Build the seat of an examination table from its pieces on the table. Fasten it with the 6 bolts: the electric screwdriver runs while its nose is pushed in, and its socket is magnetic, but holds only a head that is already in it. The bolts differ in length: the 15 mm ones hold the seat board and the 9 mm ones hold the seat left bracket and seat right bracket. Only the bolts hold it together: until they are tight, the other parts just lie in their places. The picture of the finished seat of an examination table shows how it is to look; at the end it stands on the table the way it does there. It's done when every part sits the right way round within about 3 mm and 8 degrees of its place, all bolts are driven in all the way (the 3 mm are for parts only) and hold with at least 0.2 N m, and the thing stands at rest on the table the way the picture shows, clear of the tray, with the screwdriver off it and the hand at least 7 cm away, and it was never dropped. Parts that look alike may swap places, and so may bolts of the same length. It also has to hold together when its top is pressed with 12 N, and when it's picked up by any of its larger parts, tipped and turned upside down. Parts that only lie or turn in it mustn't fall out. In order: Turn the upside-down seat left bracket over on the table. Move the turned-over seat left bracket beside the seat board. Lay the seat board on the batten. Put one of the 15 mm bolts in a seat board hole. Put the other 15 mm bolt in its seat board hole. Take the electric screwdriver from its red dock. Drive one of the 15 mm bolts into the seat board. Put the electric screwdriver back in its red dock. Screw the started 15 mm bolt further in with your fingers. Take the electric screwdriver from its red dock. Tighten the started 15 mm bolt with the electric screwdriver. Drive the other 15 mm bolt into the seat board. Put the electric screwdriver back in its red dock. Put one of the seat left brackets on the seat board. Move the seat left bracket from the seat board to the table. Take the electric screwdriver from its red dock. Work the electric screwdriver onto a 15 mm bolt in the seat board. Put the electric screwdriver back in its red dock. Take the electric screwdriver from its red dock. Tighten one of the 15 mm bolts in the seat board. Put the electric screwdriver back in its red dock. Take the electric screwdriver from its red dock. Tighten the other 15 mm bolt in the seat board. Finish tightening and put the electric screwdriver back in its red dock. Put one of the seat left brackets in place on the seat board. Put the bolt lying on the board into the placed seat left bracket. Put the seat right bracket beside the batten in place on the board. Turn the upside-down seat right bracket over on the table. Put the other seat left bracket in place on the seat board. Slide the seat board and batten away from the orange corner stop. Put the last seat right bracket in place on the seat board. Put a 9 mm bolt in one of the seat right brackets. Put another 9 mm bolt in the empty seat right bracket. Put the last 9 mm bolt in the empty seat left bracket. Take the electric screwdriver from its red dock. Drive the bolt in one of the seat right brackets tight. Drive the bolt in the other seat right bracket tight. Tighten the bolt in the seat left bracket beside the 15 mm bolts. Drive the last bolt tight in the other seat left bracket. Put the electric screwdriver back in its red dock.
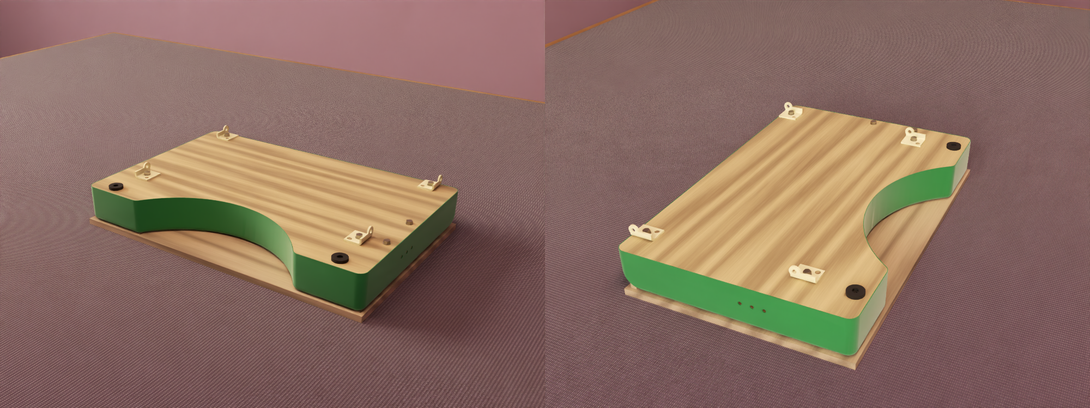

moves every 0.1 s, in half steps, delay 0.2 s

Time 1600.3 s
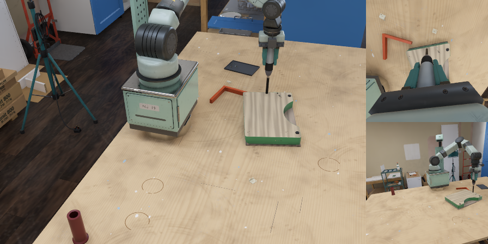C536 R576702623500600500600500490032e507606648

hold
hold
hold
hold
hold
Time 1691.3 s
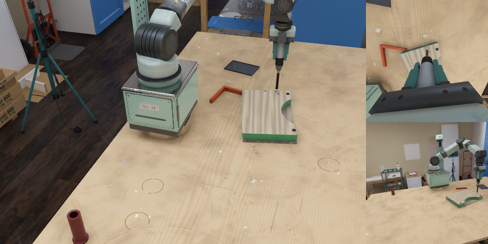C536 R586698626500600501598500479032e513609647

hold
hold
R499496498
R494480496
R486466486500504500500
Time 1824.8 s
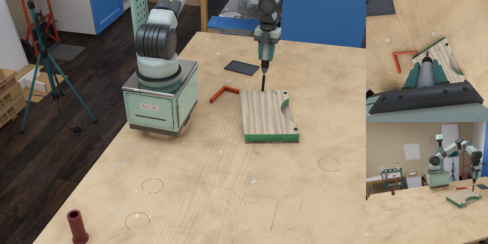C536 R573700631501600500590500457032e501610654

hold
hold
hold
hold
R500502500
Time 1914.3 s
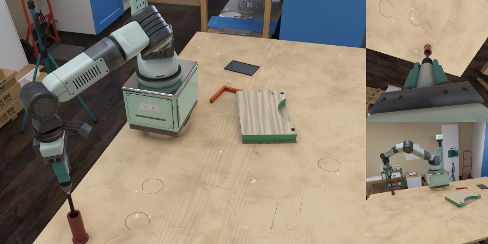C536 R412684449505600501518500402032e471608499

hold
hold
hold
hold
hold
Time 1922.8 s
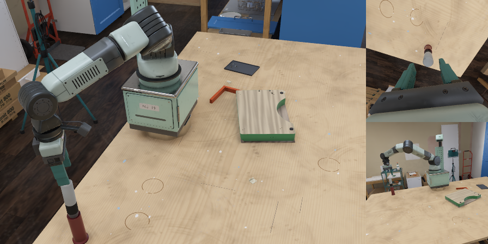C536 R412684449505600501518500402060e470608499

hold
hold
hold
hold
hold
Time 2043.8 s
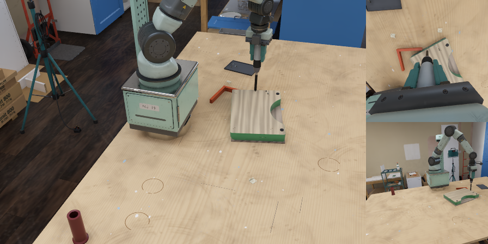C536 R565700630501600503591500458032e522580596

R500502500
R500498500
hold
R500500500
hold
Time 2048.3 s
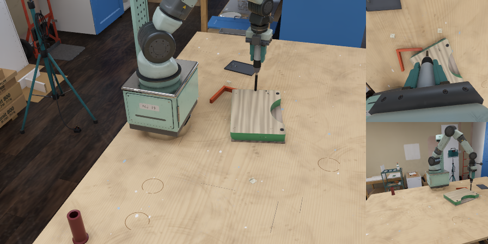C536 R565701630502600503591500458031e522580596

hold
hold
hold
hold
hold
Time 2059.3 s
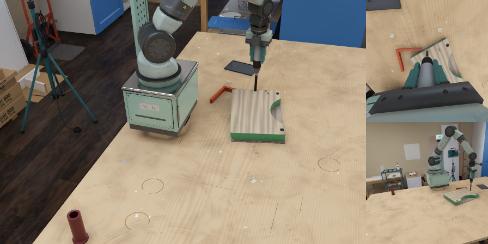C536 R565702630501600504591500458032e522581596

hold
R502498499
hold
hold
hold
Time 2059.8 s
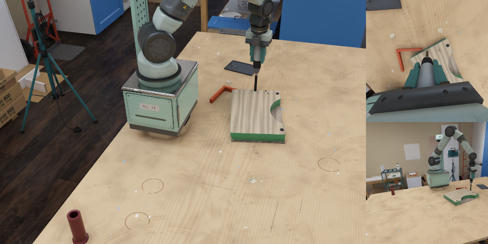C536 R565702630501600504591501458031e522581596

hold
hold
hold
R500502500
R500500500
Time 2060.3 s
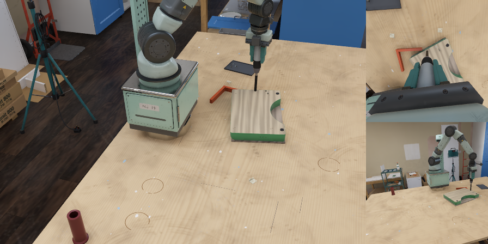C536 R565702630501600503591500458032e522580596

hold
hold
hold
hold
hold
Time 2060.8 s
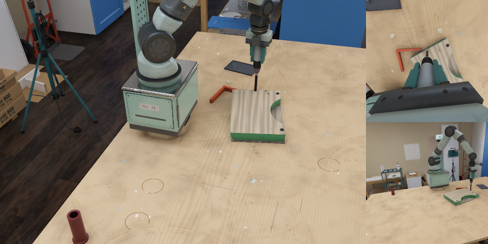C536 R565702630501600503591500458031e522580596

hold
R501500502
hold
hold
hold
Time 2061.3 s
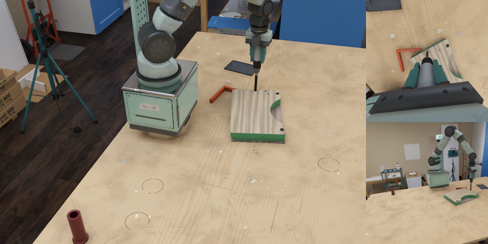C536 R565702630501600503591500458032e522580596

hold
hold
hold
hold
hold
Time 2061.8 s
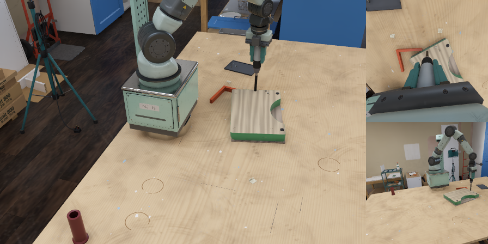C536 R565702630501600504591500458032e522580596

hold
hold
hold
hold
hold
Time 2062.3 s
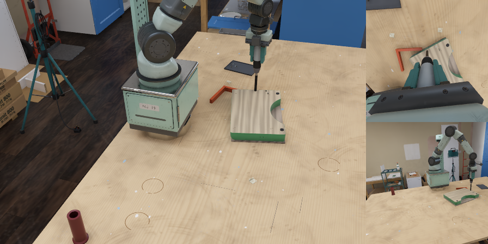C536 R565702630501600502591500458031e522580597

R500498500
hold
hold
hold
hold
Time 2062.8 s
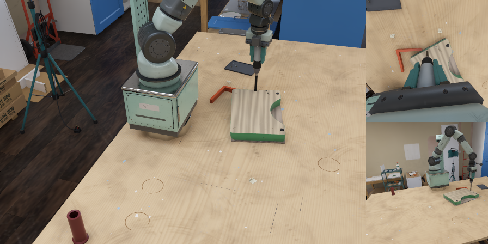C536 R565702630502600503591500458032e522580596

hold
hold
hold
hold
hold
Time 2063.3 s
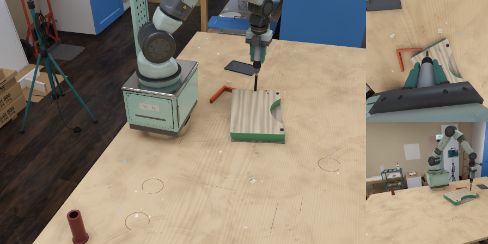C536 R565702630502600504591500458031e522580596

R500502500
R502500499
hold
hold
hold
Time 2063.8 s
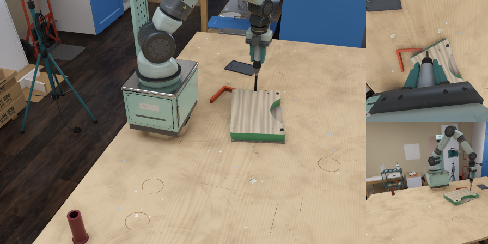C536 R565702630501600503591500458032e522581596

hold
hold
hold
hold
hold
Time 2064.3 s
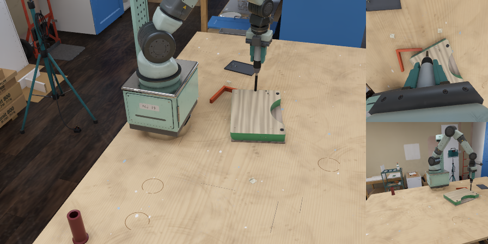C536 R565702630502600503591500458032e522581596

hold
hold
hold
R500500500
R500498500
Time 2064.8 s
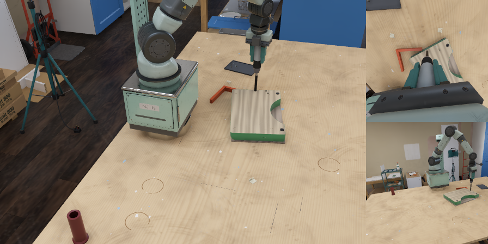C536 R565702630501600503591500458031e522581596

hold
hold
hold
hold
hold
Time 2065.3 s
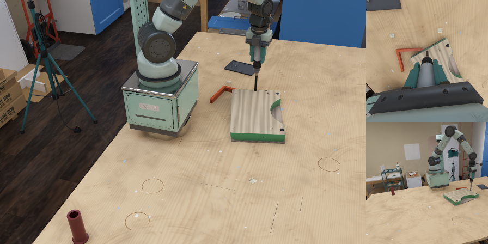C536 R565702630502600503591500458032e522580596

hold
hold
hold
hold
hold
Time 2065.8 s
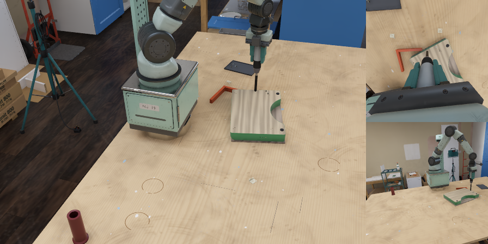C536 R565702630502600503591500458032e522580596

hold
R499500498
R500500500
R499498498
hold
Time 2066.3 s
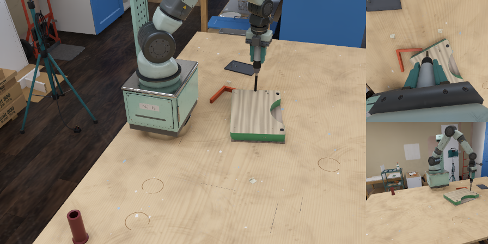C536 R565702630502600503591500458031e522580596

R500500500
hold
hold
hold
hold
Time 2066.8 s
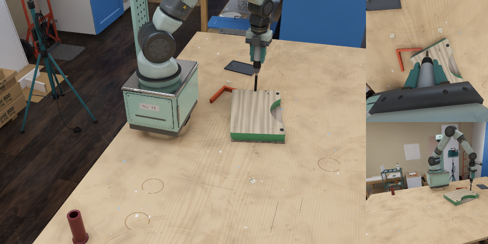C536 R565702630502600503591500458032e522580596

hold
hold
R500498500
hold
hold
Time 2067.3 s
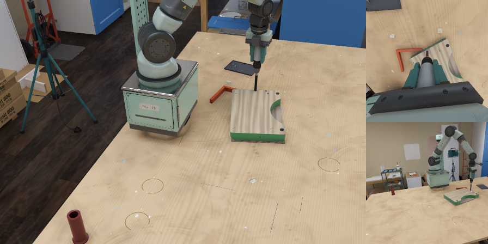C536 R565702630502600504591500458031e522580596

hold
R500498500497500499500
hold
R500500500500500500500
hold
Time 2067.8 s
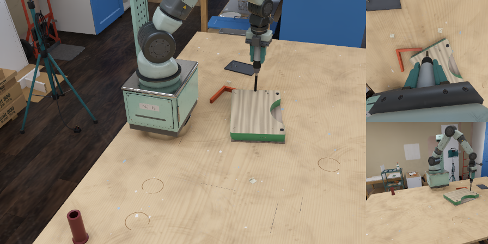C536 R565702630502600503591499458031e522580597

hold
R500498500
hold
hold
hold
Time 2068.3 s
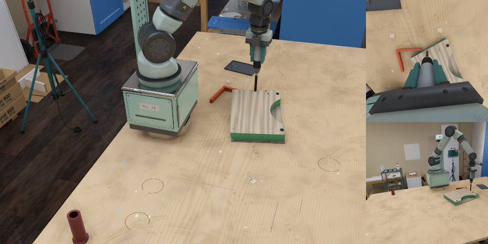C536 R565702630501600503591500458031e522581596

hold
hold
R500500500
hold
R500502500
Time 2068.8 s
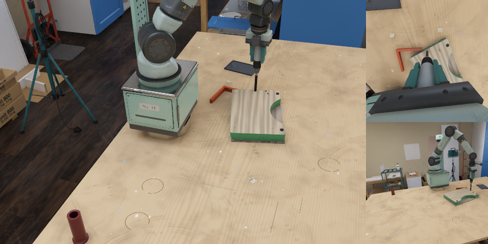C536 R565702630501600503591500458032e522580596

R500500500
hold
hold
hold
R500500500
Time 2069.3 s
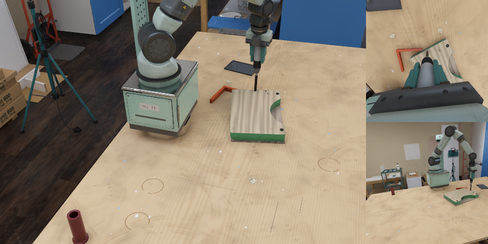C536 R565702630501600503591500458032e522580596

hold
hold
hold
hold
hold
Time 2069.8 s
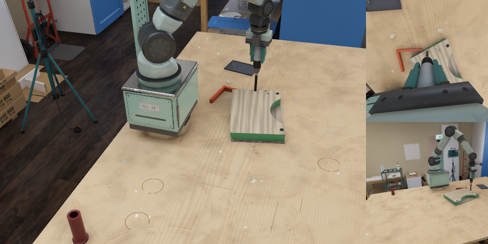C536 R565702630501600504591500458032e522581596

hold
hold
hold
hold
hold
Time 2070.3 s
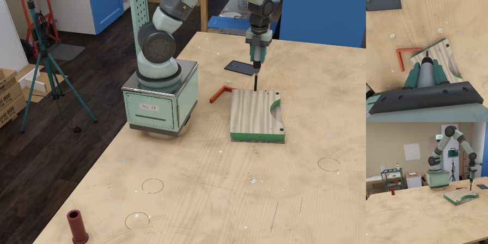C536 R565702630501600503591500458031e522580596

hold
hold
hold
hold
hold
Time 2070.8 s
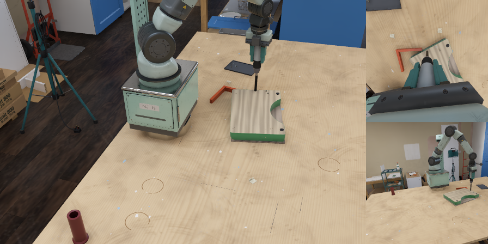C536 R565702630501600503591500458031e522581596

hold
hold
hold
hold
hold
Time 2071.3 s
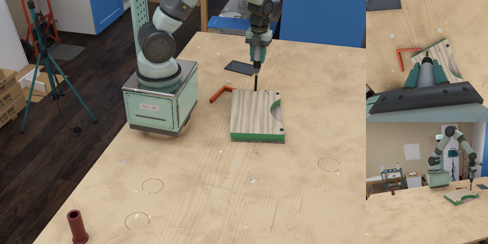C536 R565702630501600503591500458031e522580596

hold
hold
hold
hold
hold
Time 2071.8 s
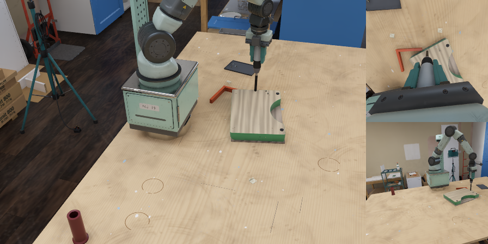C536 R565702630502600503591500458031e522580596

hold
hold
hold
hold
hold
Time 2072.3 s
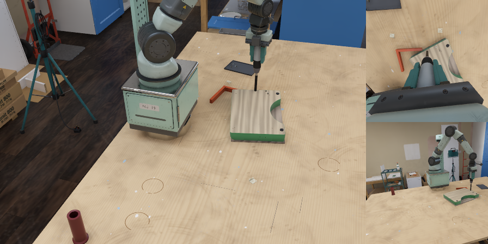C536 R565702630501600503591500458031e522581596

hold
hold
hold
hold
hold
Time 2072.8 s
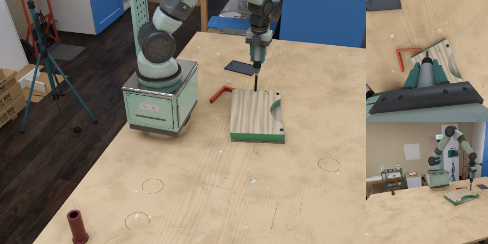C536 R565702630501600503591500458032e522581596

hold
hold
hold
hold
hold
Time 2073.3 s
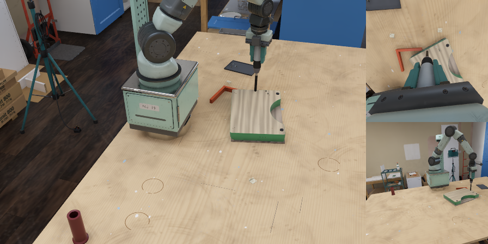C536 R565702630501600503591500458032e522580596

R500500500
R500498500
hold
hold
hold
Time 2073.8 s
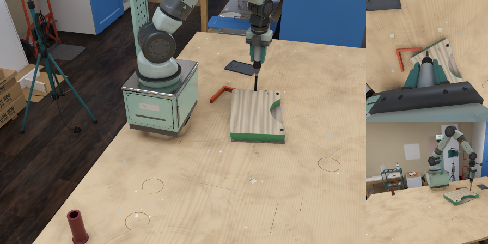C536 R565702630501600503591500458032e522580596

hold
hold
R500500500
hold
hold
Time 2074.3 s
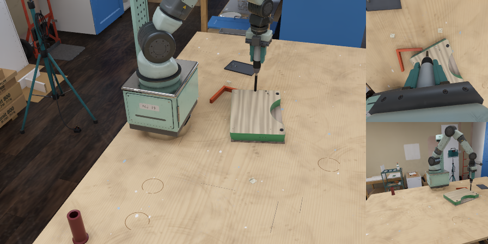C536 R565702630501600504591500458032e522580596

hold
hold
hold
hold
hold
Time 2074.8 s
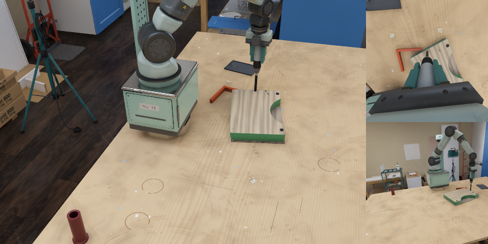C536 R565702630501600502591500458031e522581597

hold
hold
hold
hold
hold
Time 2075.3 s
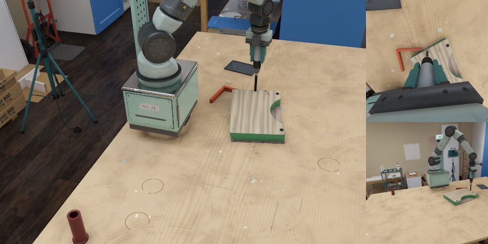C536 R565702630501600503591500458032e522580596

hold
hold
hold
hold
hold
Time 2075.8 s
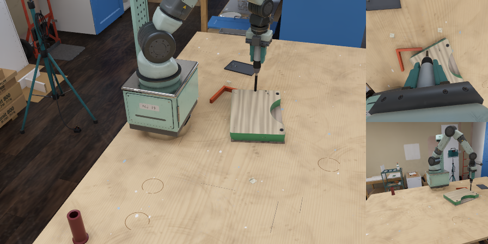C536 R565702630502600503591500458031e522580596

R500502500
R501500502
hold
hold
hold
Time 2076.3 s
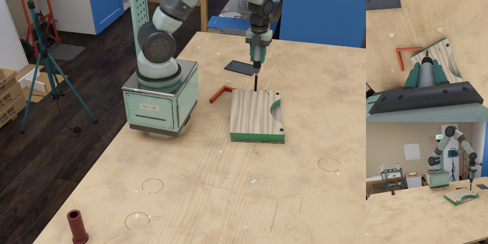C536 R565702630501600502591500458032e522581597

hold
hold
hold
hold
R499502498
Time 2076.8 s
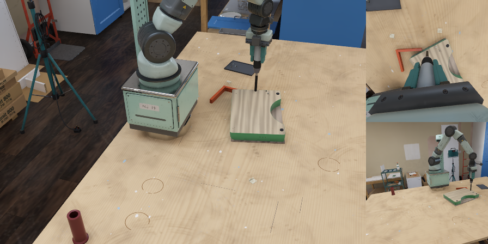C536 R565702630502600503591500458032e522580596

R499500498
hold
hold
hold
hold
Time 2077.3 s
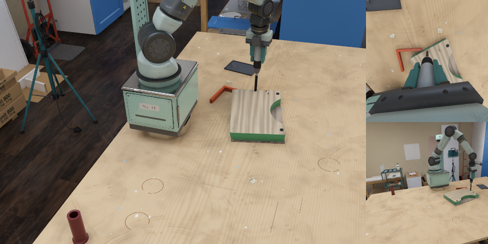C536 R565702630501600503591500458032e522580596

hold
hold
hold
hold
hold
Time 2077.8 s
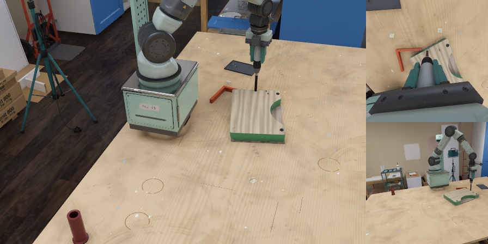C536 R565702630502600503591500458031e522580596

hold
R501502502
hold
R500500500
hold
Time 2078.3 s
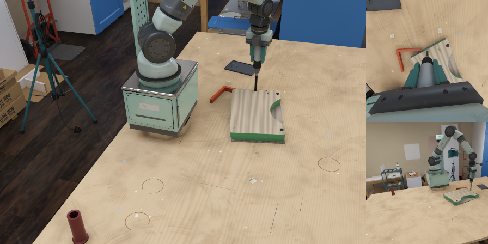C536 R565702630501600503591500458031e522581596

hold
hold
hold
hold
hold
